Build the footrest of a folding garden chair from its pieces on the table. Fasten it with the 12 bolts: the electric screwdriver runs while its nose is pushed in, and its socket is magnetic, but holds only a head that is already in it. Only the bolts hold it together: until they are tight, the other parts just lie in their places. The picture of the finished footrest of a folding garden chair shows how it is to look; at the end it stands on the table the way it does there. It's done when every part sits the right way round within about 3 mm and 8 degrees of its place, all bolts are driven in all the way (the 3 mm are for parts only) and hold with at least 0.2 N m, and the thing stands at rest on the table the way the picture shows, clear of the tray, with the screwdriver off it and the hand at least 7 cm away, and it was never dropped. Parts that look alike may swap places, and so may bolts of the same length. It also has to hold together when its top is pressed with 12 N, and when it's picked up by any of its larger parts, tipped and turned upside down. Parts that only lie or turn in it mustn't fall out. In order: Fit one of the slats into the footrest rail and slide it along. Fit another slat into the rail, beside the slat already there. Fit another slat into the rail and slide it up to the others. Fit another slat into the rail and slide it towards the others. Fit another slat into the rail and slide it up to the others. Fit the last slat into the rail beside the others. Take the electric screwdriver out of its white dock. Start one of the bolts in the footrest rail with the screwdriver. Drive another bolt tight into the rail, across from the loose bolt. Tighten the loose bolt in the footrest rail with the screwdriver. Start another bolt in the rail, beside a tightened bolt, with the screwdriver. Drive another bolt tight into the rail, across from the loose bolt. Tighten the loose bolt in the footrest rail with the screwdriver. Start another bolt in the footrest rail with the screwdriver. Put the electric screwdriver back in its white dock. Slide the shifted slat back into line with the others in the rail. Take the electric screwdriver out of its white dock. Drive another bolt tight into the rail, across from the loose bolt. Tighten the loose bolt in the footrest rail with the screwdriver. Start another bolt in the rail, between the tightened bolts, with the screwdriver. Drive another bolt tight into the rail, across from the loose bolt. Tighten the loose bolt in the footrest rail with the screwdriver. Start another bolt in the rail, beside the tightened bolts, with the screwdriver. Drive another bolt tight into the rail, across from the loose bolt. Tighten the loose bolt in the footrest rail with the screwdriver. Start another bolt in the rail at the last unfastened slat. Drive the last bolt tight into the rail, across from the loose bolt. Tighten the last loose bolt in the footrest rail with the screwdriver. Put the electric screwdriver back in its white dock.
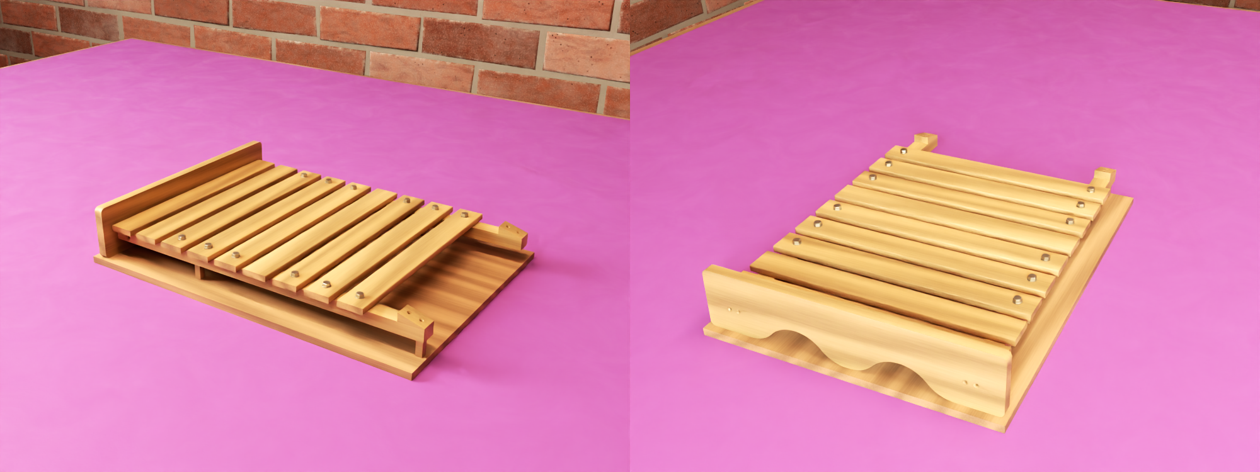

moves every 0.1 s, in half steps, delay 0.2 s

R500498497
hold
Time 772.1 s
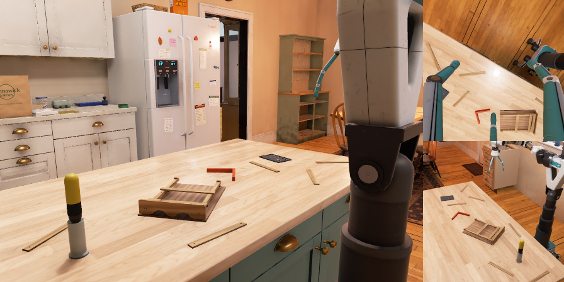C511 R618514548501600500429501429175t500404700i583548700m417548700e685450485

hold
hold
R499496496
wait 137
B504498500
B516493500
B529487500
B537484500
B536484500
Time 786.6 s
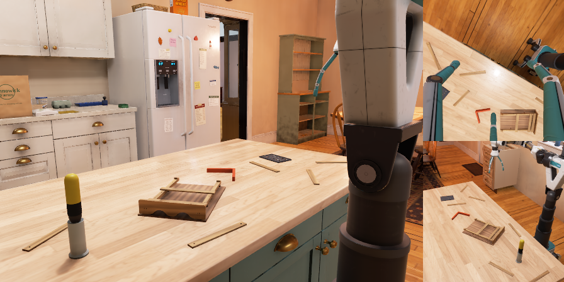C511 R617513549501600501429501429175t500404700i583548700m417548700e684450488

B526489500
B511496500
hold
hold
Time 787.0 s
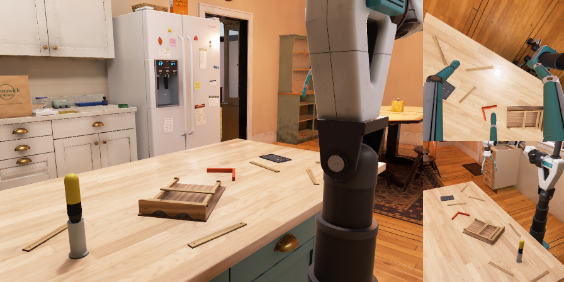C511 R612516568501600499429500429175t500404700i583548700m417548700e678450502

hold
hold
hold
hold
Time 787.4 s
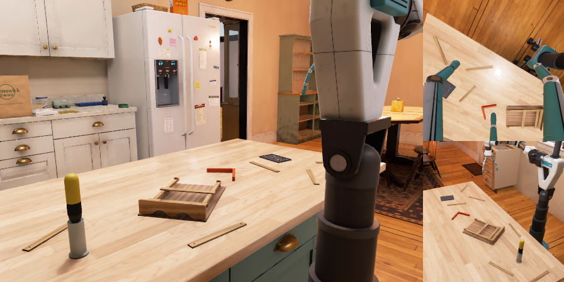C511 R610513563501600501429502429175t500404700i583548700m417548700e677450502

hold
hold
hold
hold
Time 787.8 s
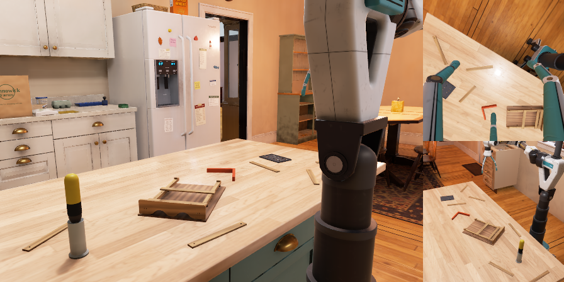C511 R612515566501600500429501429175t500404700i583548700m417548700e678449503

hold
hold
R500498497 B500498500
hold
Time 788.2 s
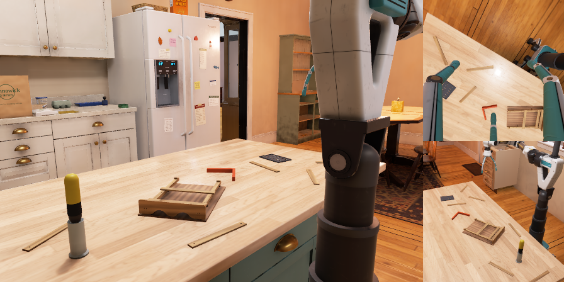C511 R610514564501600501429501429175t500404700i583548700m417548700e677450502

hold
R513506509
hold
hold
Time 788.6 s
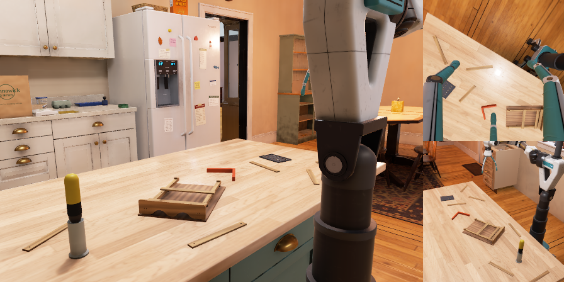C511 R612515566501600500429501429175t500404700i583548700m417548700e679449503

hold
hold
hold
hold
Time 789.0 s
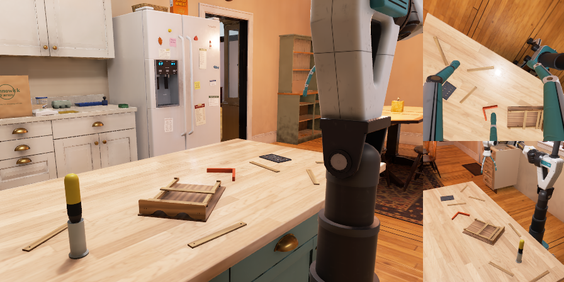C511 R612514565501600501429501429175t500404700i583548700m417548700e678449502

hold
hold
hold
hold
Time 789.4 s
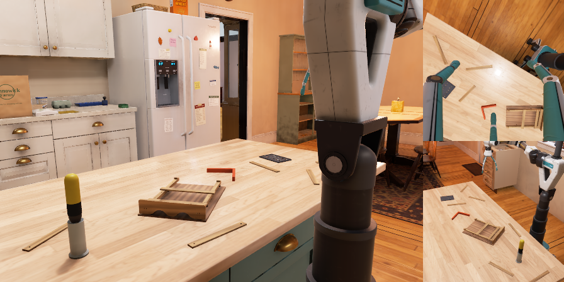C511 R610514564501600501429501429175t500404700i583548700m417548700e678449502

hold
hold
hold
hold
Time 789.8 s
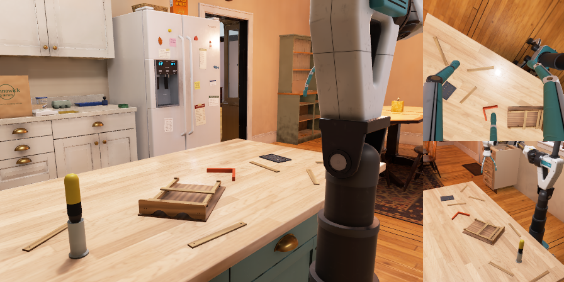C511 R613515567500600500429500430175t500404700i583548700m417548700e678449503

hold
hold
hold
hold
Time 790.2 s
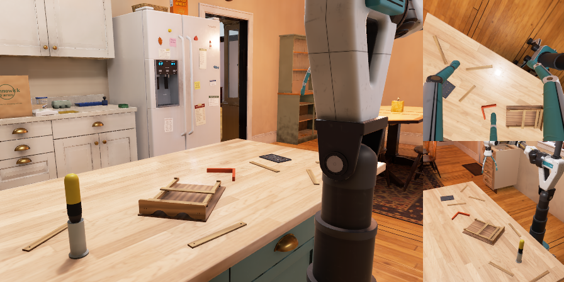C511 R610514564501600501429501429175t500404700i583548700m417548700e678449502

hold
hold
hold
hold
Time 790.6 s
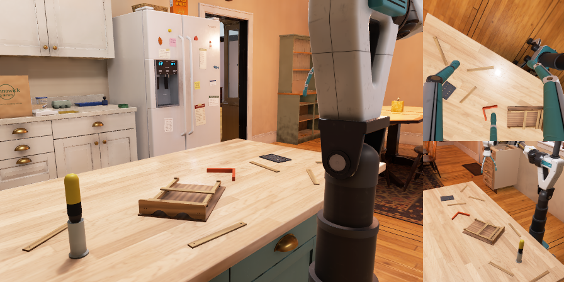C511 R613515566500600500429500430175t500404700i583548700m417548700e678449503

hold
hold
hold
hold
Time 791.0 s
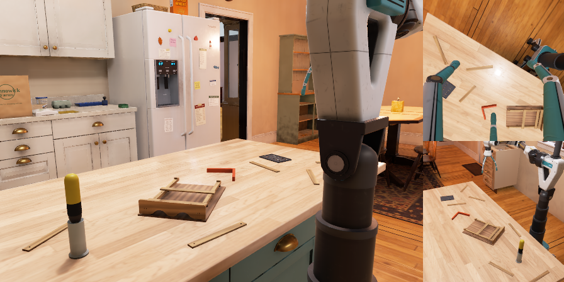C511 R610514564501600501429501429175t500404700i583548700m417548700e678449502

hold
hold
hold
hold
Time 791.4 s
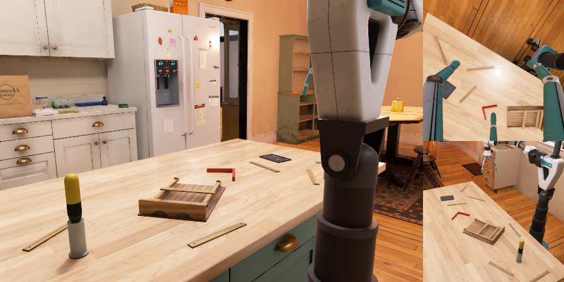C511 R612515566501600500429501430175t500404700i583548700m417548700e678449503

hold
hold
R502500506503502500500
R503504513504506499500
